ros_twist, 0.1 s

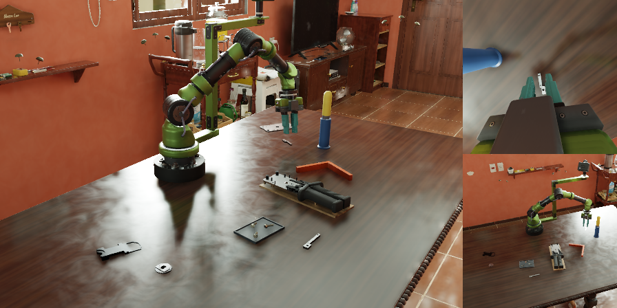R 164 454 61, 19 -12 -97, -54 -84 0, 25. Camera 1021 -1156 658, -54 76 -36, 82 58 1

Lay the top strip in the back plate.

twist: {linear: {x: -0.027, y: 0.036, z: -0.042}, angular: {x: -0.02, y: -0.04, z: -0.07}}
gripper: {position: 0.025}
